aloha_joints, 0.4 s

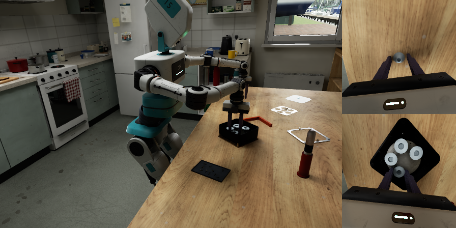R joints 82 21 -88 89 -97 88 -18, 477 -63 61, 0 0 -100, 100 -7 0, 41. L joints 67 70 -75 50 88 -80 84, 434 652 14, 0 0 -100, 97 26 0, 56. Torso joints 304. Base. Camera 602 -1221 650, -36 85 -39, 93 37 -5
[1.171, 1.222, -1.308, 0.866, 1.543, -1.400, 1.462, 0.44, 1.435, 0.367, -1.542, 1.551, -1.699, 1.544, -0.317, 0.32, 0.304, 0.000, 0.000, 0.000]

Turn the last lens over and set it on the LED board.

[1.165, 1.220, -1.308, 0.864, 1.544, -1.394, 1.461, 0.12, 1.433, 0.366, -1.544, 1.550, -1.700, 1.541, -0.317, 0.01, 0.304, 0.000, 0.000, 0.000]
